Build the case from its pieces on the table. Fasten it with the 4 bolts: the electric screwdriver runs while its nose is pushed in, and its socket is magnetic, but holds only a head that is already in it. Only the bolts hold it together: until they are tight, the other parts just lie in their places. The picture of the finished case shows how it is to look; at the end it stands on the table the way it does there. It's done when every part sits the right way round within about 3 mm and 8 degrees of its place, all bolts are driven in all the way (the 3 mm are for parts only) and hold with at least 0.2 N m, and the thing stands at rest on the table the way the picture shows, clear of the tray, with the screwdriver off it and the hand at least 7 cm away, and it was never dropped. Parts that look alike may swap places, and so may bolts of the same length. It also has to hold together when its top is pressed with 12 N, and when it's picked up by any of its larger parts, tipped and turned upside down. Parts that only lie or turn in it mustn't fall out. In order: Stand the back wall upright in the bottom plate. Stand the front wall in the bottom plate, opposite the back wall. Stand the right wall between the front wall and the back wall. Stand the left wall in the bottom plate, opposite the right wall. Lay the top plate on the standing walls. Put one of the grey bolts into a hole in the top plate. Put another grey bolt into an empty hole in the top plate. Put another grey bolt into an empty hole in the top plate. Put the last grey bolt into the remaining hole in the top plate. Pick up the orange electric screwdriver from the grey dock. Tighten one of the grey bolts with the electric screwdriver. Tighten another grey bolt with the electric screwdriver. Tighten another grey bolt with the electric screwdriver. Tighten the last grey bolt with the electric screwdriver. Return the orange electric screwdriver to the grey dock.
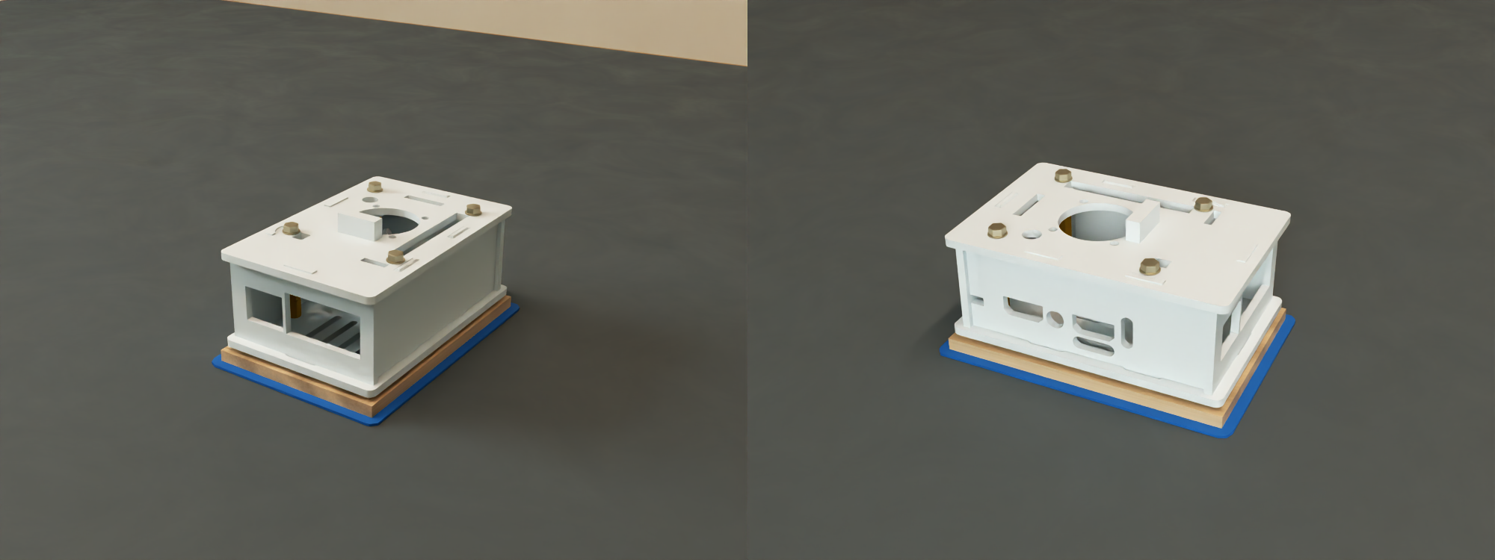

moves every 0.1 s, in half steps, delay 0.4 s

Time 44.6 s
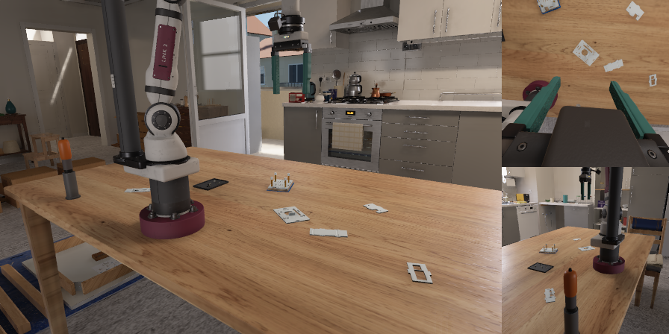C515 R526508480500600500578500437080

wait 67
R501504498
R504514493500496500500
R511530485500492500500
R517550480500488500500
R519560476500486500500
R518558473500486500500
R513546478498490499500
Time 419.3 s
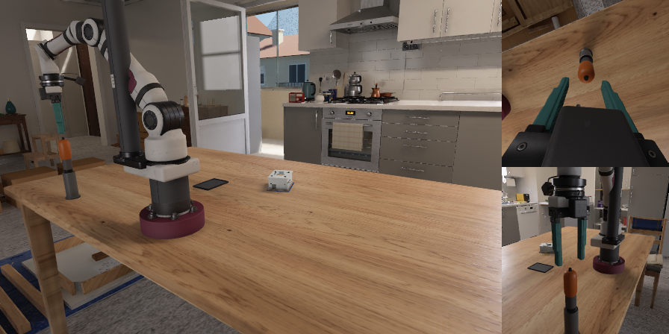C515 R342535527501600501456500590052

hold
hold
hold
hold
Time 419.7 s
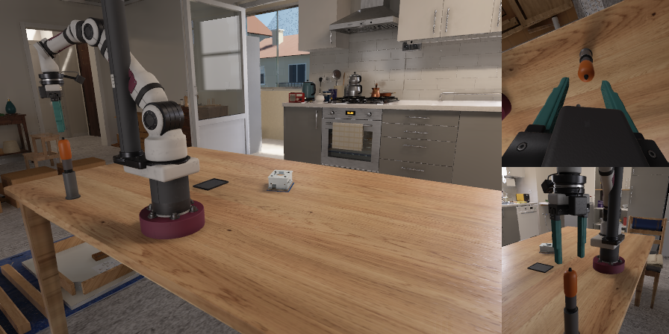C515 R342535527501600501456500590052

hold
hold
hold
hold
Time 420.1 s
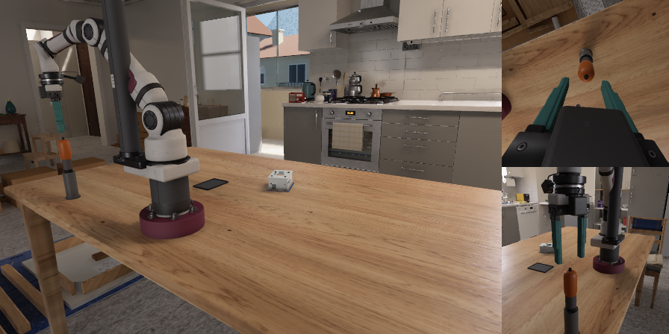C515 R342535527501600501456500590052

hold
hold
hold
hold
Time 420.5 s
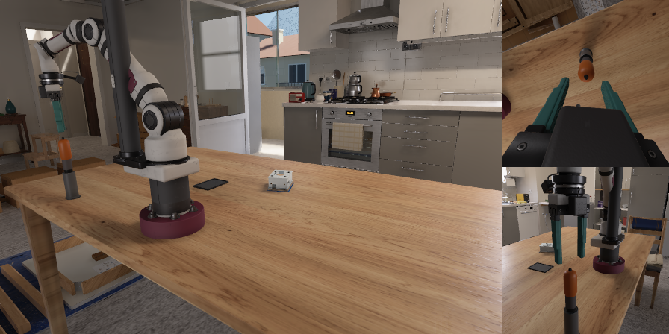C515 R342535527501600501456500590052

done
